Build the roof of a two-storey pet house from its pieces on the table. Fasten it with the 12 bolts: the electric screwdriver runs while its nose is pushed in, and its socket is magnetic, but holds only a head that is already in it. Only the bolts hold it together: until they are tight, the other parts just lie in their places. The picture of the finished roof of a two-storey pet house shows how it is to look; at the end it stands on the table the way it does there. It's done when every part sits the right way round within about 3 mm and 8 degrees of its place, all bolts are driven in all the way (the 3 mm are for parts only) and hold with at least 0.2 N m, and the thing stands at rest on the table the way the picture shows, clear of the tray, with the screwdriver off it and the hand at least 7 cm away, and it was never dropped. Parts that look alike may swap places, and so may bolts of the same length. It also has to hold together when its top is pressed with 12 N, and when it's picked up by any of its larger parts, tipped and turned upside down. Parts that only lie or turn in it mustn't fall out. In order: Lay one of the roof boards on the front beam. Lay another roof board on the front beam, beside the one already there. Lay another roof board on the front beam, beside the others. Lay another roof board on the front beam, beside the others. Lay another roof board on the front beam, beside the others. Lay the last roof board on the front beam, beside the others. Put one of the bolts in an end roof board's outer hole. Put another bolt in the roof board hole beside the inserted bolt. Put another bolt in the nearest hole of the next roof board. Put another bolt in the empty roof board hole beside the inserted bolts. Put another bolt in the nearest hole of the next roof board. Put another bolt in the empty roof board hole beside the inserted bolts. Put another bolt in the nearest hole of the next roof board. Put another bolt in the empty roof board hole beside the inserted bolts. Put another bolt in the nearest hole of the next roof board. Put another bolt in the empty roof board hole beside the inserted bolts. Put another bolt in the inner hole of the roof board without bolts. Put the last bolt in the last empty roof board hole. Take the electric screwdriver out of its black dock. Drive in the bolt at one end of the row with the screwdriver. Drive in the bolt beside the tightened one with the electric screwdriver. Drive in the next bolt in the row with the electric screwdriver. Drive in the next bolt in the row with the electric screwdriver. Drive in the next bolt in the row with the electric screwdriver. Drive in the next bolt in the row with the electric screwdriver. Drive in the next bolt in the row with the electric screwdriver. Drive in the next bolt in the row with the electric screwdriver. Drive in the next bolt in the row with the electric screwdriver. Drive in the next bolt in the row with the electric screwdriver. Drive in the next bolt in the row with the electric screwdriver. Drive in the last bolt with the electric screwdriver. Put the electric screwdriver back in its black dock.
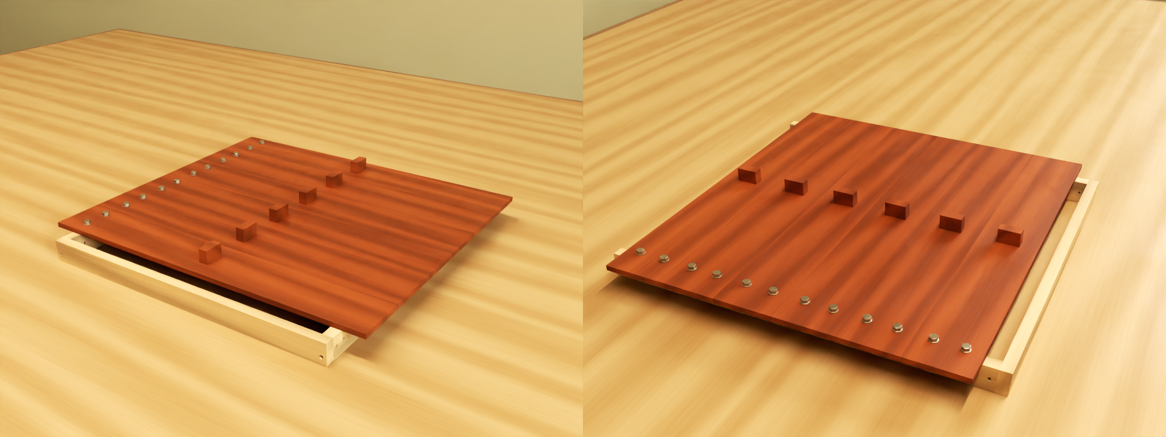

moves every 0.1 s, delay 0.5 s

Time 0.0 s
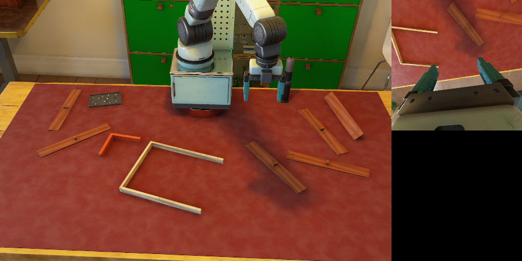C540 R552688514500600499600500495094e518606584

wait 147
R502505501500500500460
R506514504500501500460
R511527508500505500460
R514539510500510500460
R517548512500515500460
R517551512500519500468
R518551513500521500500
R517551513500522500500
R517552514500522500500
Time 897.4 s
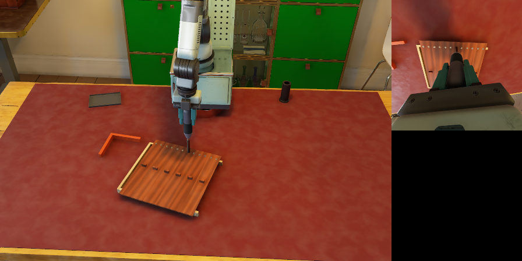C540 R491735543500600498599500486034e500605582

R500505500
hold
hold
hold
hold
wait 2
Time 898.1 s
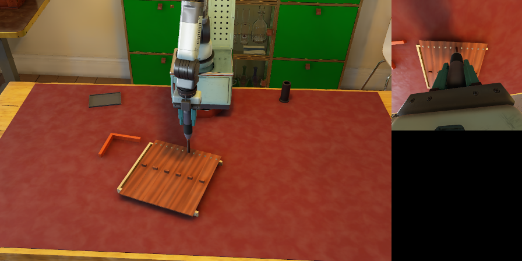C540 R491736543500600498599500487034e500605581

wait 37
Re495502497
Re488501498
Re484501498
R500503500500500500500e483501498
R501502500500500501500e487502498
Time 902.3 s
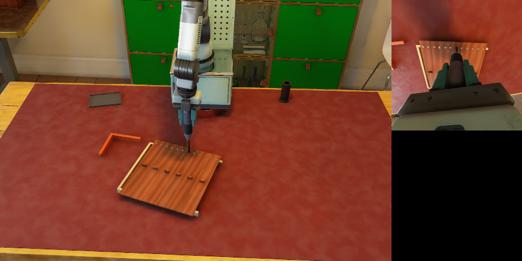C540 R491736543500600498599500486034e500605581

R504500499501500503500
R509499498501500506500
R513500497501500510500
R516501497502500513500
R518502496502500514500
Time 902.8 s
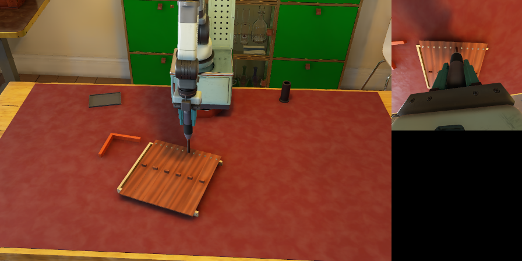C540 R491736543499600498599500486034e495605581

R518504497501500514500
R518505497501500513500
R515504498501500511500
R511503498501500508500
R508500499501500505500
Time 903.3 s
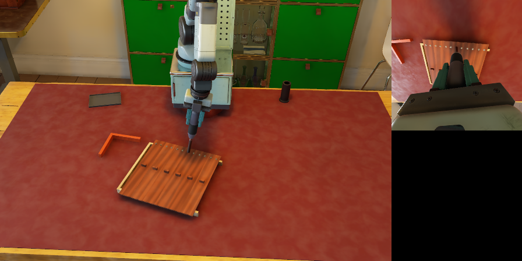C540 R498736541482598501597518487034e508606581

R505496500
R502491501
R500484501
R503479502
R513476507500499500500
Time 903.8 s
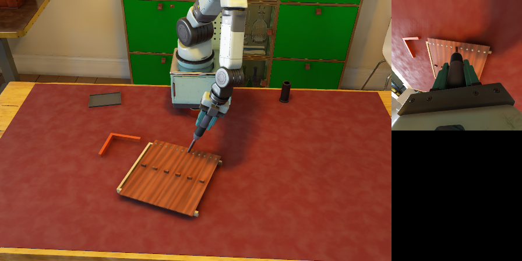C540 R505738540461592504591539487034e528612579

R523476515500497500500
R534479521500494498500
R541483524500491497500
R546487528500487496500
R546490531500484495500
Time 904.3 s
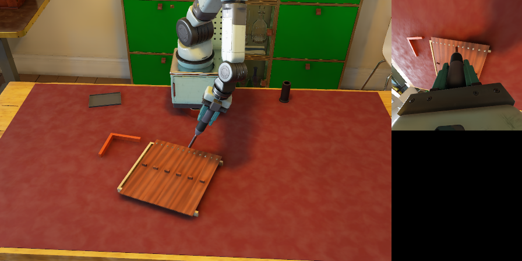C540 R507732541461592504591539487034e527610583

R544492530500484495500
R543493529501484495500
R542494531502483495500
R542493532502483495500
R542492534502484494500
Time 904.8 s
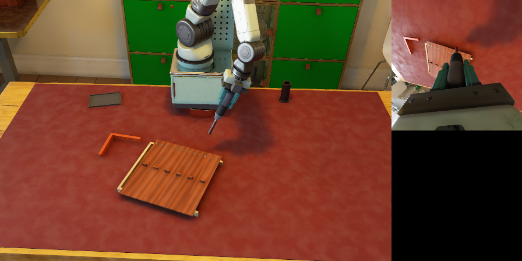C540 R527722554466594497594535503034e526602598

R542492537502483494500e495496511
R540492537502483495500e494497505
R538492537503484495500
R538491538503483495500e499500501
R539491540503483495500
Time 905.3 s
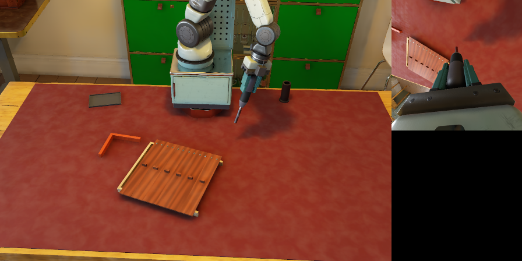C540 R548718569475596490592526530034e524598609

R537492541504484496500e504502497
R535492543504483496500
R531491542504483496500e507503497
R531491544505483496500
R532492545505484497500
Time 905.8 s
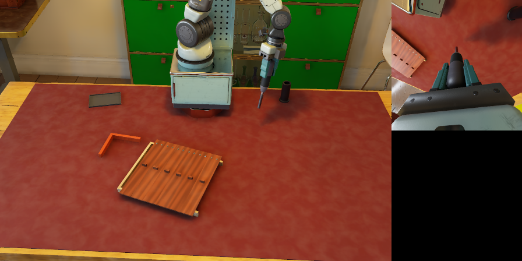C540 R570714592489599489578516560034e523597613

R530494545504486497500
R529496545503489498500
R525500540503492498500e523510497
R519507532502495499500
R513512522501497499500e522512496
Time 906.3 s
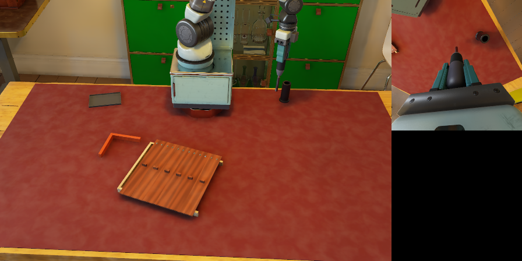C540 R588710615499600495557505582034e526598612

R507514513
R503512505
R500507500
hold
hold
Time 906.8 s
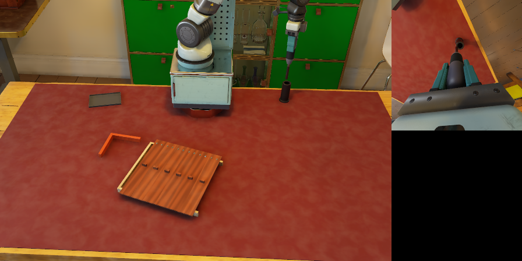C540 R601711636502600499543500590033e537603612

hold
hold
hold
hold
hold
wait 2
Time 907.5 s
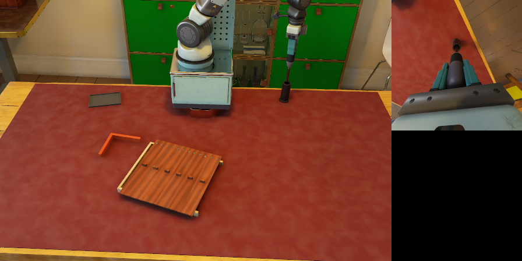C540 R602715638502600500542499591034e543606611

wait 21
R501500500
R502503500
R502506500
R501509499
R500515499
R500521499
R500524500
R500526501
R500526501
R500526500
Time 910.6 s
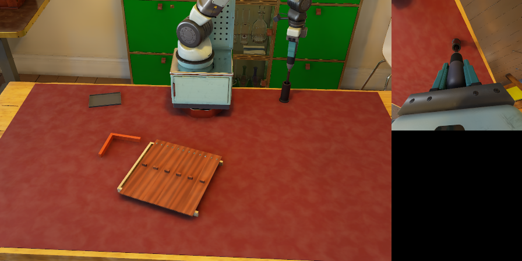C540 R602719638502600500542499591034e545607611

R499522500
R500516500
R500510501
R500507500
R501503500
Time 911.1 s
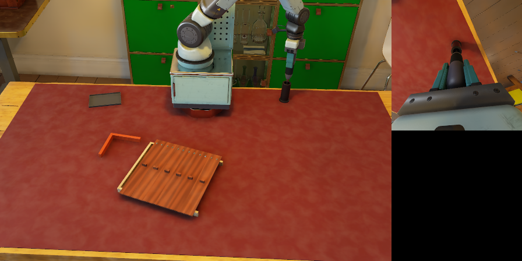C540 R602733638502600500542499591034e553612611

hold
hold
hold
hold
R501502500500500499522
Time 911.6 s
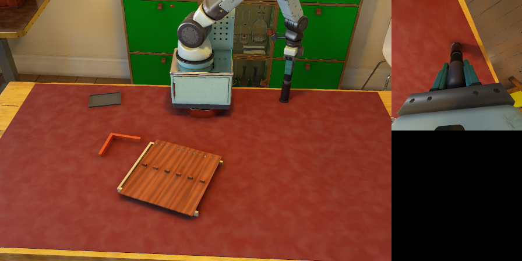C540 R602740639502600500542499591034e558617612

hold
hold
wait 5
R500499500
R500496500
R500491500
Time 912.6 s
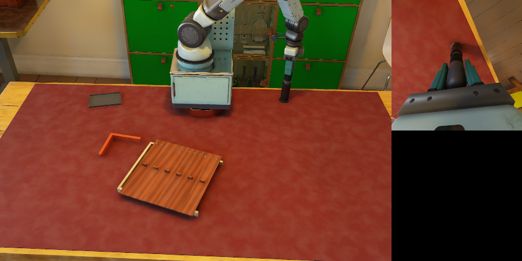C540 R603740638502600500542499591046e559617612

R500482499
R500473499
R499465500
R499461501
R501461500
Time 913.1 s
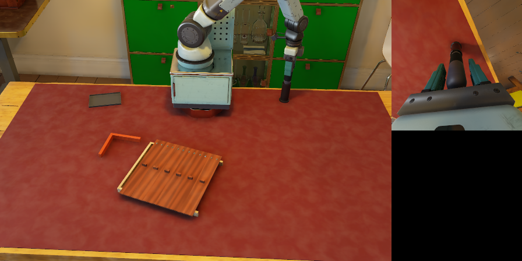C540 R603739639502600500542499591056e558617612

R501465500
R500475500e487493498
R499486500
R500494500
hold
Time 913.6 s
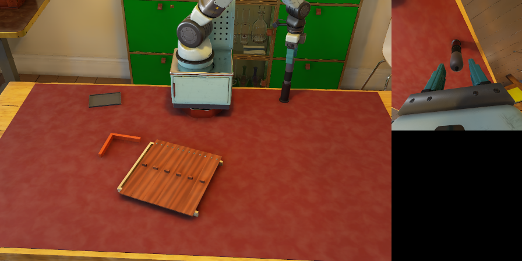C540 R602722638502600500542499591056e549609611

R500500500
hold
hold
hold
hold
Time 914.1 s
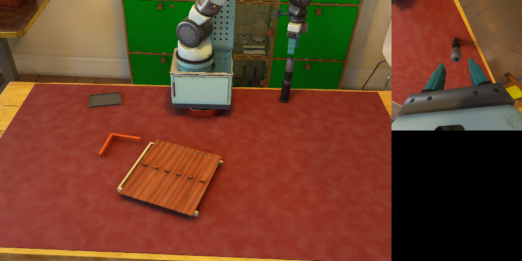C540 R602713638502600500542499591056e542605611

hold
hold
hold
hold
hold
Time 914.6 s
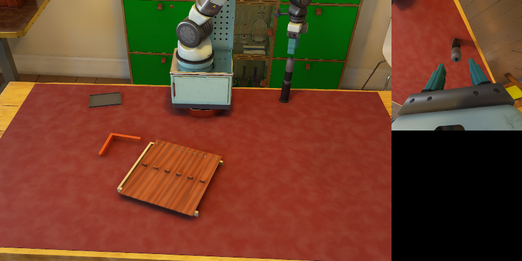C540 R602713638502600500542499591056e542605611

hold
hold
hold
hold
hold
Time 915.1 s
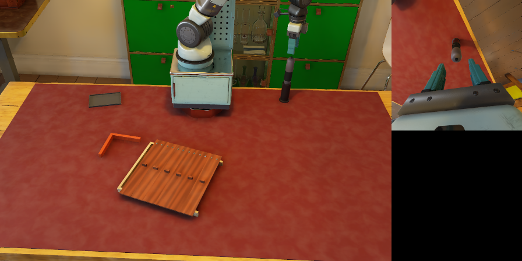C540 R602713638502600500542499591056e542605611

done
